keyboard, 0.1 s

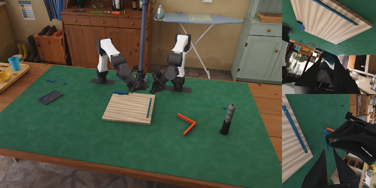R 31 720 1083, 78 61 -15, 60 -80 -11, 21. L 79 744 1081, -78 62 5, 5 14 -99, 32. Camera 916, 0 58 82, 100 0 0

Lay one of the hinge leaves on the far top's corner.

L> a1 s1 x10
